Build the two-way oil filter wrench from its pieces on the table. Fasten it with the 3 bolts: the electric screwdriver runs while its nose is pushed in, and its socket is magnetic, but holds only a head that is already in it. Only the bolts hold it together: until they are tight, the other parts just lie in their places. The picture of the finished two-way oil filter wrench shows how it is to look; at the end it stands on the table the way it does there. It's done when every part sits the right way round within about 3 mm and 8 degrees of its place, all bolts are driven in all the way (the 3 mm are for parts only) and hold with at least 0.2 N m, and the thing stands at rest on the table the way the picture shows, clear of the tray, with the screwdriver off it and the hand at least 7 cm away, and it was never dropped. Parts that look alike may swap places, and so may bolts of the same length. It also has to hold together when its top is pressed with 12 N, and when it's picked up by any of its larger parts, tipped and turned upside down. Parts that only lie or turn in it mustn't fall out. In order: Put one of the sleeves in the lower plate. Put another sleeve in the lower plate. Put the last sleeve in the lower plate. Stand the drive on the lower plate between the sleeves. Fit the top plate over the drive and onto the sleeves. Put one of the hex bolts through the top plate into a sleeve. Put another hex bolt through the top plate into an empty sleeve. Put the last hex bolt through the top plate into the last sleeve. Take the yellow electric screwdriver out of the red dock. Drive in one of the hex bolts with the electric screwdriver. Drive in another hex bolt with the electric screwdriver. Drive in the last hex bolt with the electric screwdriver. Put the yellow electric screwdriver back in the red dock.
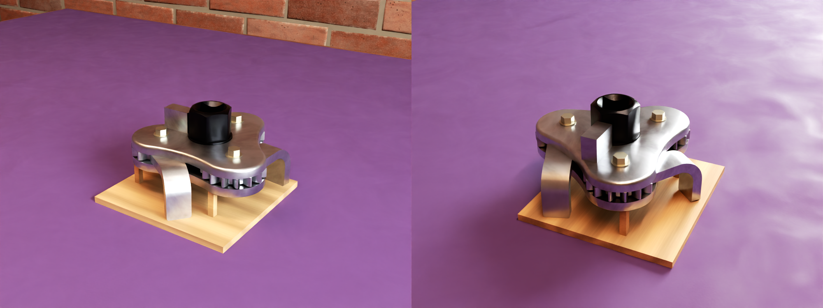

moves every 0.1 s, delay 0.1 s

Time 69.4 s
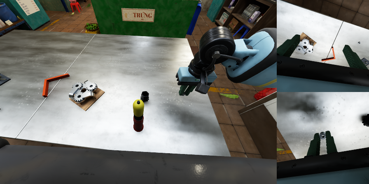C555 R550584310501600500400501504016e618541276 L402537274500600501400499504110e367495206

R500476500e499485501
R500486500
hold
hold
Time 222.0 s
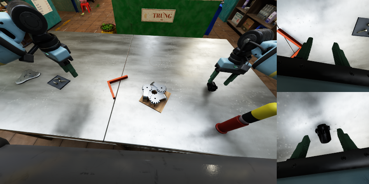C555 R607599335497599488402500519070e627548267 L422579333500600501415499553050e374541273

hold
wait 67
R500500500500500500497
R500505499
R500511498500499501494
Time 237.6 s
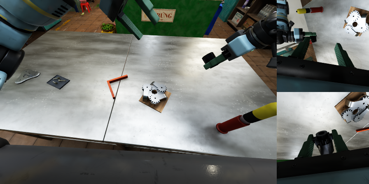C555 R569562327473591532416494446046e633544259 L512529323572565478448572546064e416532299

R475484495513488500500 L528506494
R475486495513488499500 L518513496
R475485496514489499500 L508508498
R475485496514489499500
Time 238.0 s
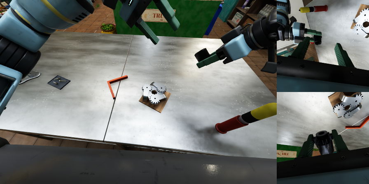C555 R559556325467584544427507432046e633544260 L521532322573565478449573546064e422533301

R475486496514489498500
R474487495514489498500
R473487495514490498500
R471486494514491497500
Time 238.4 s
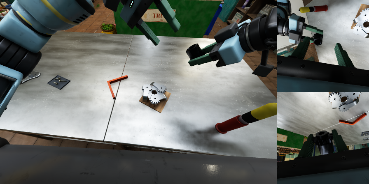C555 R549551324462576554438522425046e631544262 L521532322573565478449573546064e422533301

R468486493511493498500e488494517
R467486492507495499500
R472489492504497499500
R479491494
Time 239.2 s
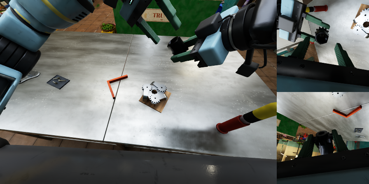C555 R531543319459568561446535424046e622540273 L521531321573565478449573546064e422533300

hold
hold
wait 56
L500500499500500500491
L504503497501499500500
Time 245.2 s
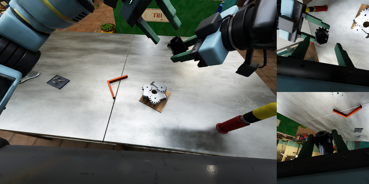C555 R531543319459568561446535424046e622540273 L521531321573565478449573546064e422533300

L510507494501498501491
L513510493
L513510495501499500496
L512510496
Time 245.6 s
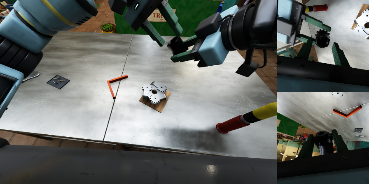C555 R531543319459568561446535424046e622540273 L525534319573566480448572546045e423534301

L511510497500500500497
L507507497500500500500
L503502499500500500460
R500499499 L500500500500500500460
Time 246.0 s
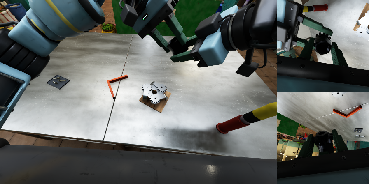C555 R531543319459568561446535424046e622540273 L529538318573566481448572546036e425535301

L500499500500500500490
L500499500500500500490
L500499501500500500490
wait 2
L499500500
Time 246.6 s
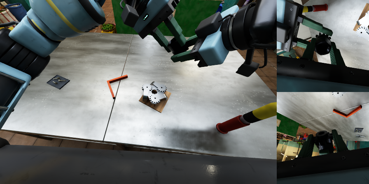C555 R531543319459568561446535424046e622539273 L529538318573566481448572546035e425535301

hold
hold
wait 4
Le515525501
hold
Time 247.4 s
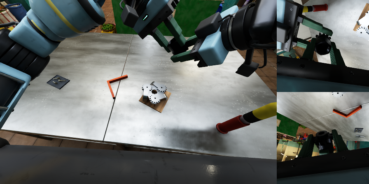C555 R531543319459568561446535424046e622539273 L529538318573566481447572546035e427540301

hold
hold
hold
L500499500
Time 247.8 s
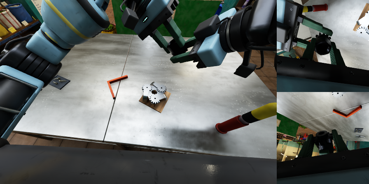C555 R531544320459568561446535424046e622540273 L529539318573566481447572546035e429543302

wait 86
R500500500500500500517
hold
hold
hold
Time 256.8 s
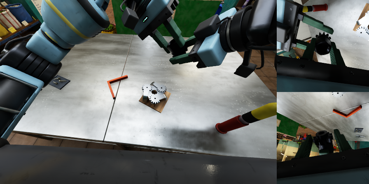C555 R531544320459568561446535424063e622540273 L529539318573566481447572546035e429543302

R501498498
R505492492
R509484486
R512476483499500500500
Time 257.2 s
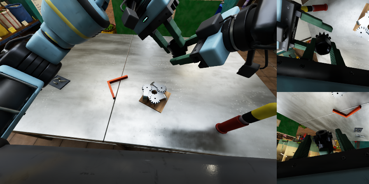C555 R533542317459568561446535424063e624538271 L529539318573566481447572546035e429543302

R514477484497502501500
R515492491492506502500
R517506497488510503500
R517512499487511503500
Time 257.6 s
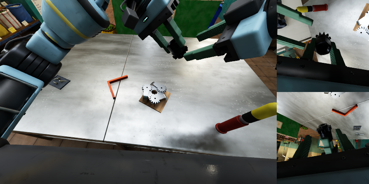C555 R539536312461572557441528425063e627535268 L529539318573566481447572546035e429543302

R517513499487511503500
R517513499487512503500
R516513499487513502500 L500500500501500500500
R516513499487513502500 L499504501504502501500
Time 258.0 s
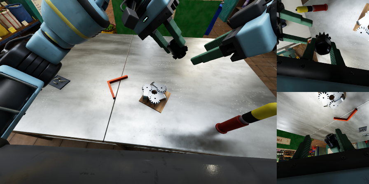C555 R546541312466580550429513431063e628536266 L529539318573566481447572546035e429543302

R517513499488513501500 L498508501507504503500
R517514498488513501500 L498513501509506505500
R517515498488513501500 L499515501511508506500
R517515498488513500500 L498517502513509507500
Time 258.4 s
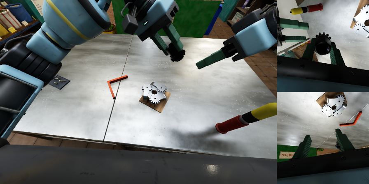C555 R554547311474588539415498448063e630537264 L529543319568572484447563557035e430542302

R517514499489513500500 L497518503513509507500
R517514498490514499500 L497518503513510507500
R517515498490514499500 L497518502512510508500
R517515498490514499500 L497517502512510508500
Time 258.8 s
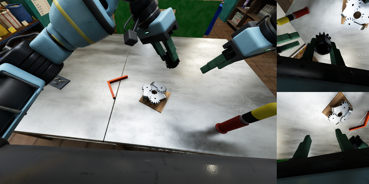C555 R561554310482594528406491467063e632538262 L527552320557582490451544575035e432541302

R518515498490515498500 L497518502512511508500
R517516498490515498500 L497518503511512509500
R517516498490514498500 L497517503510512509500
R517517498491514497500e502500497 L497517502510511509500
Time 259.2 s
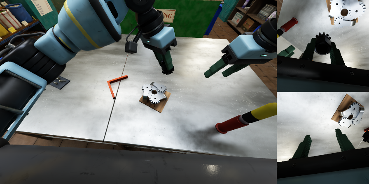C555 R569561310489598517401490490063e633540261 L526560321544590496460524589035e434540302

R517518498491515496500e503496495 L497517502510511509500e506495500
R518518498491515496500 L497518502509512510500
R520520499492514496500e504500494 L497517502508512510500
R522525499494511497500 L497519502508512510500
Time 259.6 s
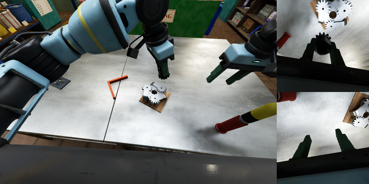C555 R577569309497600505401496513063e634540259 L525568322530595502475505597035e438539302

R522524500496508498500 L497516502508513510500
R519521500498504498500 L497516502507513510500
R514516500 L497517502506513511500
R508508500 L496517502506513511500
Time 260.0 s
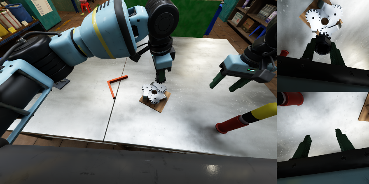C555 R585578309500600500403500523063e636542254 L524576323516598508494492600035e442538302

L497519502505512510500e509497500
Re501499499 L497525502504510509500
R499500500 L497529502503507507500
L499527502502504503500
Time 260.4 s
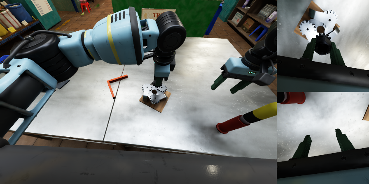C555 R586579309500600500403500523063e637541253 L522583324504599513511486598035e445537302

L500522500
L500510500
hold
hold
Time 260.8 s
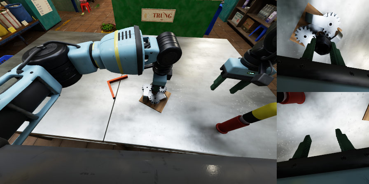C555 R586579309500600500403500523063e637541253 L522593324502599515515485598035e445542302

hold
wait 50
L500502499
L499504499500499501500
L499505499
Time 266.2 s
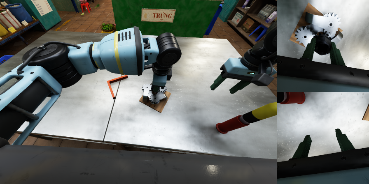C555 R586579309500600500403500523063e637541253 L522594324501599515514485598035e446543302

L500504500
L500504500
L500502498
L500500497
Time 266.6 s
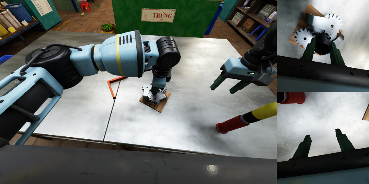C555 R586579309500600500403500523063e637541253 L522596324501599515514485598035e446544302

L500500497499500500500
L500500498498500500500
L500500499495500500500
L500500500493500500500
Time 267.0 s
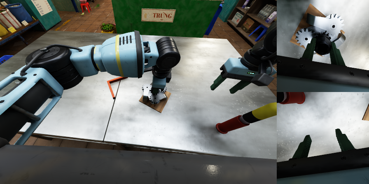C555 R586579309500600500403500523063e637541253 L522596323501599511514489598035e446544301

L500500500494499500500
L500500501497498500500
L500500500498500500500
L500500500499503500500
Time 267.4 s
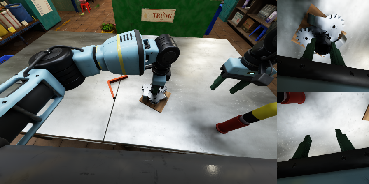C555 R586579309500600500403500523063e637541253 L522597324500600505513495599035e447545301

L500500501499502500500
L500499501500498500500
L500499501500498500500
L500499501499502500500
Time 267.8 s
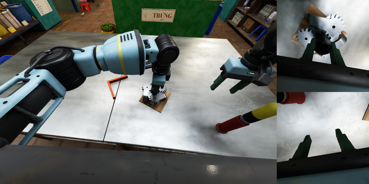C555 R586579309500600500403500523063e637541253 L522597324500600505513495599035e447545301

L500500500498503500500
L500500500497500500500
L500501500497498500500
L500503500
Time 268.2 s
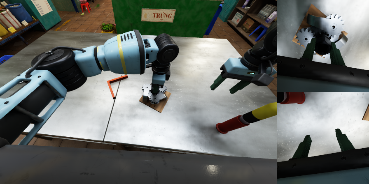C555 R586579309500600500403500523063e637541253 L522597324500600501514499599035e448546301

L500504500
L500504499
L500505499
L500507499
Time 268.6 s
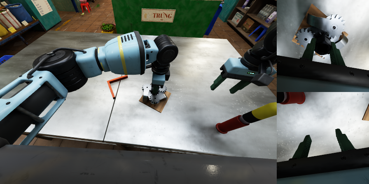C555 R586579309500600500403500523063e637541253 L522598324500600501514499599035e448546301

hold
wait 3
Le511555488
hold
hold
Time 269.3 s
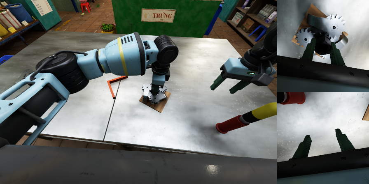C555 R586579309500600500403500523063e637541253 L522598324500600501514499599035e450558299

hold
hold
hold
hold
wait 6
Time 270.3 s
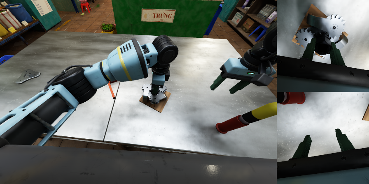C555 R586579309500600500403500523063e637542254 L522599324500600501514499599035e451560299

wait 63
L500507499500500501515
hold
hold
hold
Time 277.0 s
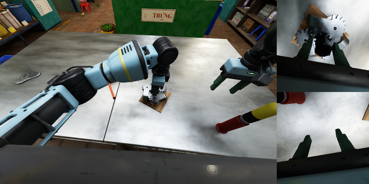C555 R586579309500600500403500523063e637541253 L522600324500600501514500599050e451560298

L500496500
L500490500e497487504
L500484500e496478506
L499479501e496476505
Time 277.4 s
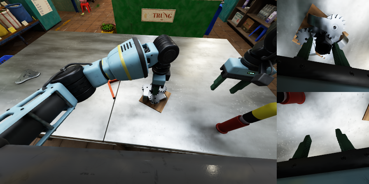C555 R586579309500600500403500523063e637541253 L522596324500600501514499599050e450555299

L500479500
L500483500e499486502
L500489500
L500495501
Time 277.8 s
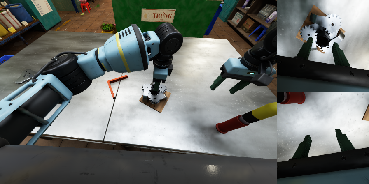C555 R586579309500600500403500523063e637541253 L522589324500600501514499599050e450549301

hold
L500500500
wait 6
B500503500
B500508500
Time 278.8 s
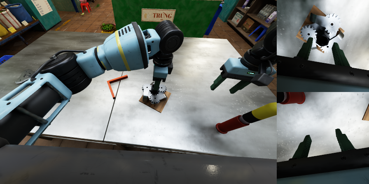C555 R586579309500600500403500523063e636541253 L522589324500600501514499599050e449549301

B500514500
B500519500
B500523500
B500527500
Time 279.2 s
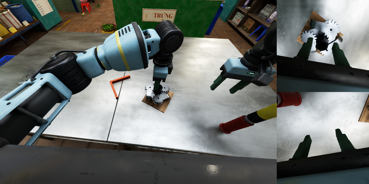C555 R586579309500600500403500523063e635541253 L522589324500600501514499599050e448549301

B500530500
B500533500
B500535501
B500536501
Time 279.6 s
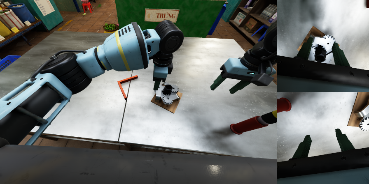C555 R586579309500600500403500523063e637541253 L522589324500600501514499599050e450549301

B500536500
B500536500
B500535500
B500533500
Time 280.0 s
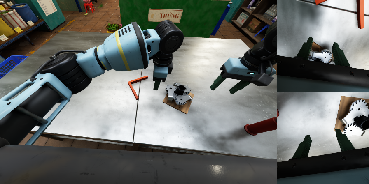C555 R586579309500600500403500523063e635541253 L522589324500600501514499599050e448549301

B500530500
B500526500
B500522500
B500518500
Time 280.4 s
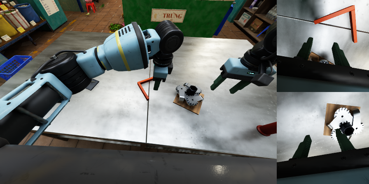C555 R586579309500600500403500523063e636541253 L522589324500600501514499599050e449549301

B500514500
B500508500
hold
hold
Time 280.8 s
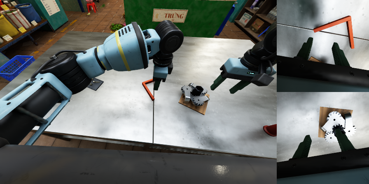C555 R587579309500600500403501523063e637541253 L522589324500600501514499599050e450549301

hold
hold
hold
hold
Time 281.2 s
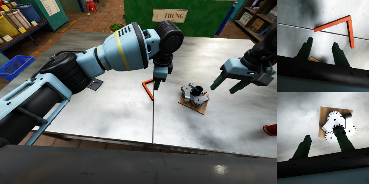C555 R586579309500600500403500523063e637541253 L522589324500600501514499599050e450549301

hold
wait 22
L498500500
L489499503e489494502
L479497505500501500500e478489504
